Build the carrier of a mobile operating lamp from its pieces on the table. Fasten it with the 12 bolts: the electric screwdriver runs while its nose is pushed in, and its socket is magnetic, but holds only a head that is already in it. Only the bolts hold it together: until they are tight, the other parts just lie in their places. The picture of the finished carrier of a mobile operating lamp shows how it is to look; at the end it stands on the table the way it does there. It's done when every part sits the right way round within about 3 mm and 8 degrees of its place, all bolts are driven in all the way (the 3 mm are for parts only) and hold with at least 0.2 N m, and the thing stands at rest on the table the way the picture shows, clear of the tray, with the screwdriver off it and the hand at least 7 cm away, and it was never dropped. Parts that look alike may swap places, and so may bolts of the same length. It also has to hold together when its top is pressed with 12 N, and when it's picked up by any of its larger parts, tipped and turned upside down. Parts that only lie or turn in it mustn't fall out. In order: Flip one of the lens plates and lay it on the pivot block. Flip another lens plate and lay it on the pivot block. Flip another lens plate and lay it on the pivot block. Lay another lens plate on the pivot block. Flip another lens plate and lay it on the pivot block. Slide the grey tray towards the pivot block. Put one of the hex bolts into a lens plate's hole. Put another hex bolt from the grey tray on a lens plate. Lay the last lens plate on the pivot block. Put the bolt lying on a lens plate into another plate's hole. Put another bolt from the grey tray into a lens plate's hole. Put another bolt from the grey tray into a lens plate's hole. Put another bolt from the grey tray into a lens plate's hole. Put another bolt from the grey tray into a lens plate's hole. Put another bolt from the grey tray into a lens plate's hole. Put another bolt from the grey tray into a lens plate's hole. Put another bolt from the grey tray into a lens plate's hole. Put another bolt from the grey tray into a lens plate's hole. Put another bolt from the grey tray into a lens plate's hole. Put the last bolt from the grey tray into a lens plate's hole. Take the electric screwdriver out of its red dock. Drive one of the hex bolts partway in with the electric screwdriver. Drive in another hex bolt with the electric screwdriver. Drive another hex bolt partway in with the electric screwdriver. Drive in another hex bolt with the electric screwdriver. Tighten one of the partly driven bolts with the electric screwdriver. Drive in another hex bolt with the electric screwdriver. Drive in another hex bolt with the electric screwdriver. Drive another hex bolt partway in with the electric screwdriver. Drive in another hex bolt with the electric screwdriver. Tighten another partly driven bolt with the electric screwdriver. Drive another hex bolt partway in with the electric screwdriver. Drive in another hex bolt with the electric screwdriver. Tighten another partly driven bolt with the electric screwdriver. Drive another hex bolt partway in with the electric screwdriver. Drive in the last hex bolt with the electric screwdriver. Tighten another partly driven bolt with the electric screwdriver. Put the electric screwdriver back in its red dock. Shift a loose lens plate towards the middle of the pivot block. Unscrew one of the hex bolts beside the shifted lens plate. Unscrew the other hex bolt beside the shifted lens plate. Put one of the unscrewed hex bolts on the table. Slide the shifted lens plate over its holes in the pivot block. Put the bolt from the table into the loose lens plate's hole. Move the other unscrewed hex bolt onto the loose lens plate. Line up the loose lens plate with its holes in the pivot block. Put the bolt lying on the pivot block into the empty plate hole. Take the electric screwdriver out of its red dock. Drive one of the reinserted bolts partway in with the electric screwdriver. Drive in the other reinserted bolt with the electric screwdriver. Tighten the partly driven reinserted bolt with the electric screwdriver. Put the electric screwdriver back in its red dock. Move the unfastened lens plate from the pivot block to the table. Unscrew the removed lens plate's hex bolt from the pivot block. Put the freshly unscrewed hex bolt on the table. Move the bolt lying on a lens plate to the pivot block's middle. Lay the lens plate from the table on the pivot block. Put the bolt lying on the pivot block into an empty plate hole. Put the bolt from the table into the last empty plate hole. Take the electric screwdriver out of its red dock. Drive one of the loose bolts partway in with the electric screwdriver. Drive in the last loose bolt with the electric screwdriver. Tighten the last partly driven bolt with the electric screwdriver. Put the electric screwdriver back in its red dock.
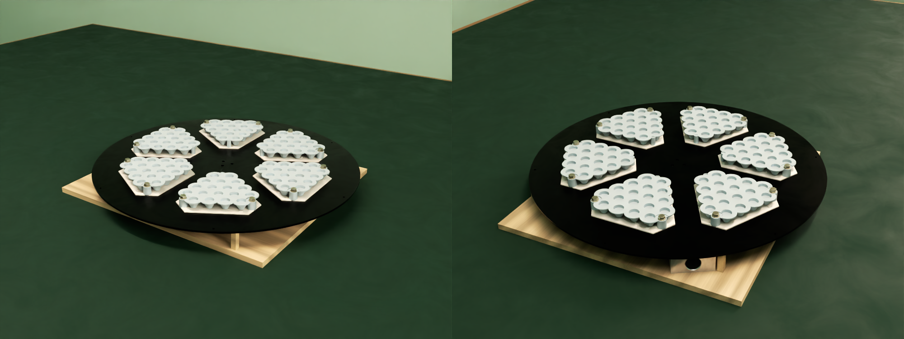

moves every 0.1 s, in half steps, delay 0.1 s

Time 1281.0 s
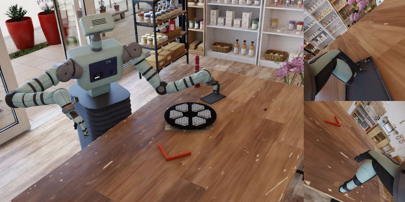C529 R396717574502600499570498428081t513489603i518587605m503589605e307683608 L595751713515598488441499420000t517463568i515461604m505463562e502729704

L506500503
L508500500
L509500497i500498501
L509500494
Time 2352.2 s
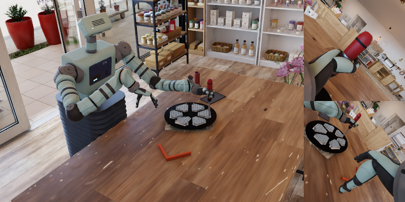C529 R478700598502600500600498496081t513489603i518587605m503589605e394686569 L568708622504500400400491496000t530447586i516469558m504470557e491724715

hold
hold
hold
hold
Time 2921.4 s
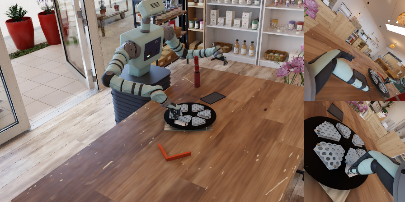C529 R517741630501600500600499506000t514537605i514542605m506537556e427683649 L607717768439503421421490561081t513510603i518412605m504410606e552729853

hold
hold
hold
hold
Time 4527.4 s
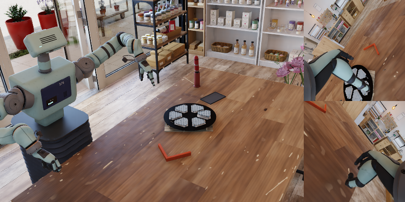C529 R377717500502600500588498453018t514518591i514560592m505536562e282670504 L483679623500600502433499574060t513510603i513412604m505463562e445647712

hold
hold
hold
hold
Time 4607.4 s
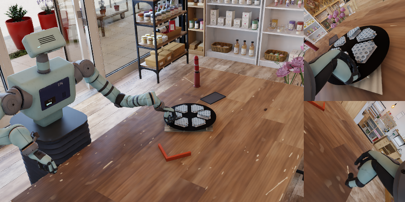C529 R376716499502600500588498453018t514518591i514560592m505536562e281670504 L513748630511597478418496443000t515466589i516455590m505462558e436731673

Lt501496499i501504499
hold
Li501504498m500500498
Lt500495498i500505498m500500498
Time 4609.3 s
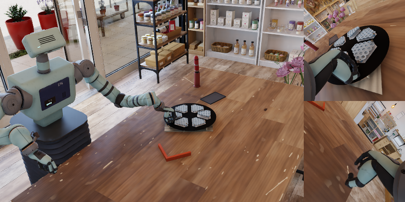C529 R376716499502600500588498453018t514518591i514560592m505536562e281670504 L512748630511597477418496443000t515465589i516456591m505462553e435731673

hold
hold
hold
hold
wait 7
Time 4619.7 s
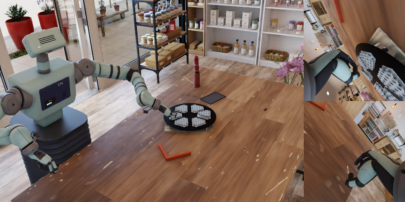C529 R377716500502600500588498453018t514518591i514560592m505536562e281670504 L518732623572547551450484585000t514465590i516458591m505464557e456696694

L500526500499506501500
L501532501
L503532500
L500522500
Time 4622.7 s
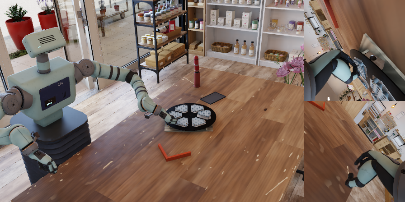C529 R377716500502600500588498453018t514518591i514560592m505536562e281670504 L519741623574546548453485587000t514465590i516458591m505464557e454700693

L499496504494498489500
L499496504494496489500
L499496504497496491500
hold
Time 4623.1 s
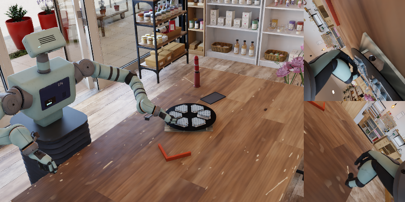C529 R376716500502600500588498453018t514518591i514560592m505536562e281670504 L519741623576542548450491586000t514465590i516458591m505464557e453703693

L499498501
hold
hold
hold
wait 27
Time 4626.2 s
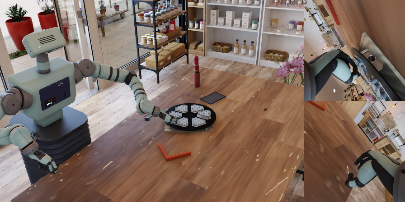C529 R377716500502600500588498453018t514518591i514560592m505536562e281670504 L519741624577542549450492586000t514465590i516458591m505464557e453703693

hold
hold
hold
hold
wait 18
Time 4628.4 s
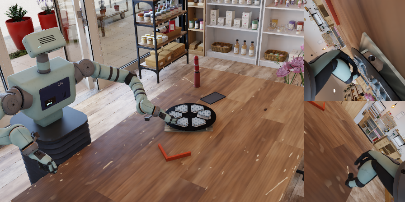C529 R377716500502600500588498453018t514518591i514560592m505536562e281670504 L519741624577542549450492586000t514465590i516458591m505464557e453703693

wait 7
L500498500
L501498501
L500498503
hold
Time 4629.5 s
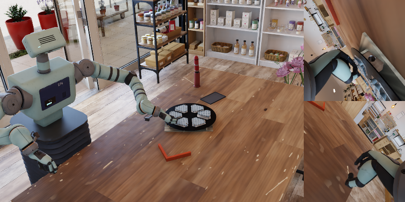C529 R377716500502600500588498453018t514518591i514560592m505536562e281670504 L519741624577542549450492586000t514465590i516458591m505464557e453703693

hold
hold
hold
hold
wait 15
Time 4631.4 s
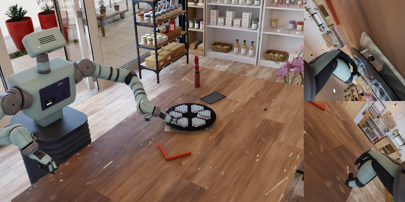C529 R377716500502600500588498453018t514518591i514560592m505536562e281670504 L519741624577542549450492586000t514465590i516458591m505464557e453703693

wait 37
L497498503
hold
L497498503
hold
L499498501
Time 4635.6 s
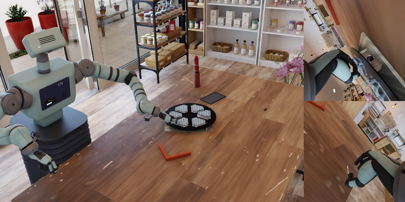C529 R376716500502600500588498453018t514518591i514560592m505536562e281670504 L519742624577542549450492586000t514465590i516458591m505464557e453703693

hold
hold
hold
hold
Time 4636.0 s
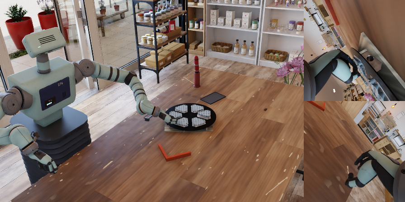C529 R377716500502600500588498453018t514518591i514560592m505536562e281670504 L519742624577542549450492586000t514465590i516458591m505464557e453703693

hold
hold
hold
hold
hold
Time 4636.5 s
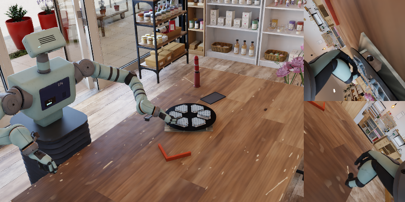C529 R377716500502600500588498453018t514518591i514560592m505536562e281670504 L519742624577542549450492586000t514465590i516458591m505464557e453703693

hold
hold
hold
hold
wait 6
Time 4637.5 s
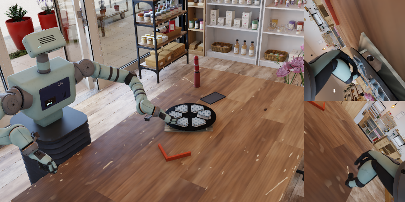C529 R377716500502600500588498453018t514518591i514560592m505536562e281670504 L519742624577542549450492586000t514465590i516458591m505464557e453703693

hold
hold
hold
hold
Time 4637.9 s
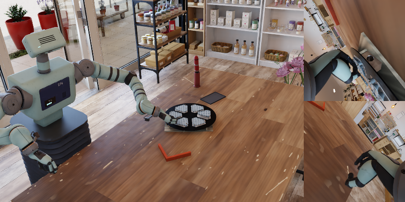C529 R377716500502600500588498453018t514518591i514560592m505536562e281670504 L519742624577542549450492586000t514465590i516458591m505464557e453703693

hold
hold
hold
hold
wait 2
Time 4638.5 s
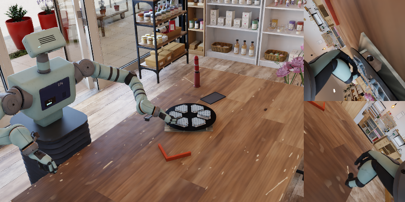C529 R377716500502600500588498453018t514518591i514560592m505536562e281670504 L519742624577542549450492586000t514465590i516458591m505464557e453703693

hold
hold
hold
hold
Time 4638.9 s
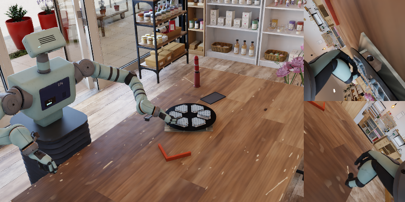C529 R377716500502600500588498453018t514518591i514560592m505536562e281670504 L519742624577542549450492586000t514465590i516458591m505464557e453703693

hold
hold
hold
hold
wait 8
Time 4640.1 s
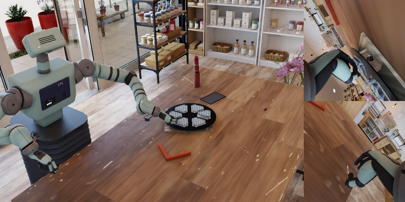C529 R377716500502600500588498453018t514518591i514560592m505536562e281670504 L519742624577542549450492586000t514465590i516458591m505464557e453703693

hold
hold
hold
hold
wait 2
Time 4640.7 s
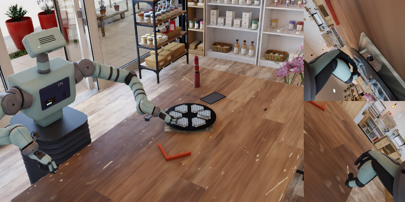C529 R377716500502600500588498453018t514518591i514560592m505536562e281670504 L519742624577542549450492586000t514465590i516458591m505464557e453703693

hold
L499498501500500497500
L499498501499500493500
L499498501496500490500e500504497
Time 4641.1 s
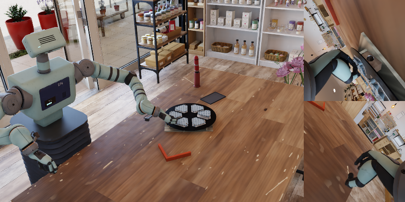C529 R376716500502600500588498453018t514518591i514560592m505536562e281670504 L519742624577541549450493586000t514465590i516458591m505464557e452704693

L499498501496500487500
L499496501500500500500
hold
hold
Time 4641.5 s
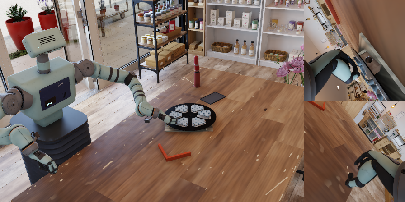C529 R377716500502600500588498453018t514518591i514560592m505536562e281670504 L519742624578539548450495586000t514465590i516458591m505464557e452703693

L499498501
hold
hold
hold
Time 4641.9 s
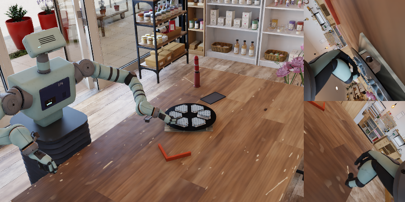C529 R376716500502600500588498453018t514518591i514560592m505536562e281670504 L519742624578539548450495586000t514465590i516458591m505464557e452703693

hold
hold
hold
L499496501499500499500
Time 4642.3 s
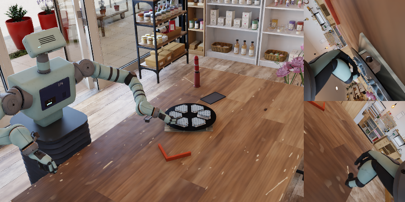C529 R377716500502600500588498453018t514518591i514560592m505536562e281670504 L519742624578539548450495586000t514465590i516458591m505464557e452703693

L499498501499500493500
L497500500497500486500
L496500501496498484500
L496498501496498487500
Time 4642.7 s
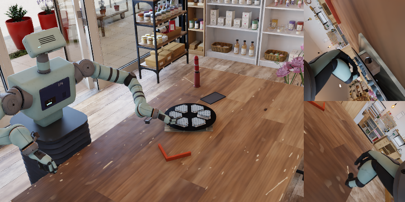C529 R377716500502600500588498453018t514518591i514560592m505536562e281670504 L519742624581534548449501586000t514465590i516458591m505464557e451706693

L497498500497500491500
L499498501
hold
hold
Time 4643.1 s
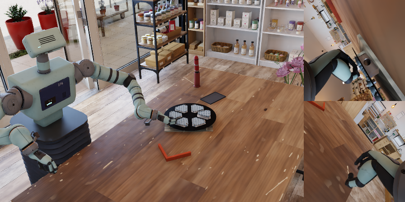C529 R376716500502600500588498453018t514518591i514560592m505536562e281670504 L518742624582531547449504586000t514465590i516458591m505464557e450707693

hold
hold
hold
hold
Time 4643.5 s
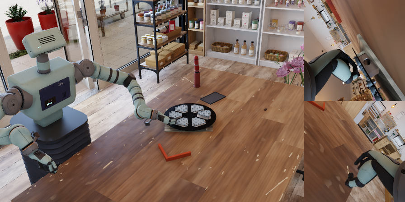C529 R376716500502600500588498453018t514518591i514560592m505536562e281670504 L518742624582531547449504586000t514465590i516458591m505464557e450707693

hold
hold
hold
hold
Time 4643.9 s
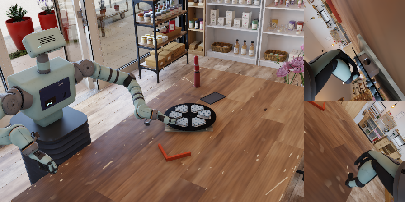C529 R377716500502600500588498453018t514518591i514560592m505536562e281670504 L518742624582531548449504586000t514465590i516458591m505464557e450707693

hold
hold
hold
hold
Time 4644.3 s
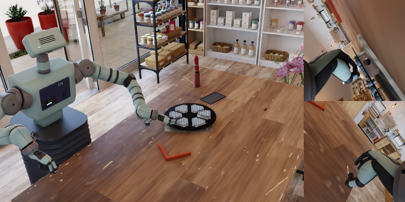C529 R376716500502600500588498453018t514518591i514560592m505536562e281670504 L518742624582531548449504586000t514465590i516458591m505464557e450707693

hold
hold
hold
hold
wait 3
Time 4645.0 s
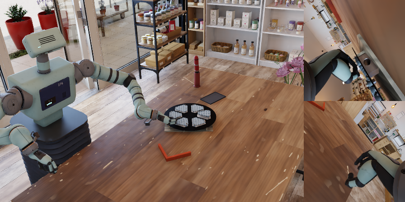C529 R376716500502600500588498453018t514518591i514560592m505536562e281670504 L518742624582531547449504586000t514465590i516458591m505464557e450707693

hold
hold
hold
hold
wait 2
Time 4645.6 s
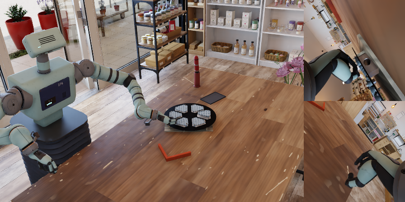C529 R376716500502600500588498453018t514518591i514560592m505536562e281670504 L518742624582531548449504586000t514465590i516458591m505464557e450707693

hold
hold
hold
hold
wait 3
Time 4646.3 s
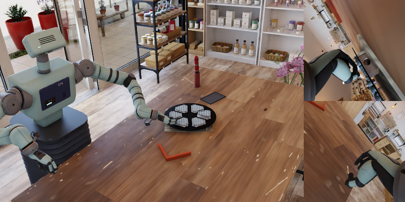C529 R376716500502600500588498453018t514518591i514560592m505536562e281670504 L518742624582531548449504586000t514465590i516458591m505464557e450707693

hold
hold
hold
hold
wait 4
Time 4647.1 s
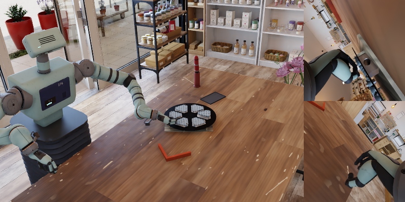C529 R376716500502600500588498453018t514518591i514560592m505536562e281670504 L518742624582531547449504586000t514465590i516458591m505464557e450707693

hold
hold
Lt501498499
hold
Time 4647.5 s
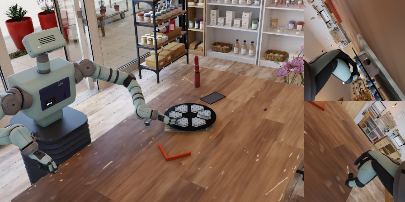C529 R376716500502600500588498453018t514518591i514560592m505536562e281670504 L518742624582531548449504586000t514465590i516457591m505464557e450707693

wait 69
Lt501493497i501506497
L499496501t503486492i503512492
L499494501t504479485i504518485m500499498
L499492501t504479484m500500498
L499490501t504480485m500500498
L496490501t503484488i503515488m500500498
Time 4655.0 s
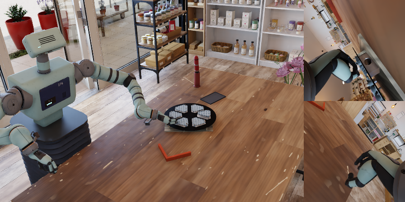C529 R377716500502600500588498453018t514518591i514560592m505536562e281670504 L518741624582531547449504586000t515463590i516458591m505463555e450707693

L492484500t503485489i503514489m500499499
L489474497t503485490
L486464494t502487491i502512491m500500501
L482452490t501496496i501504496m500501504
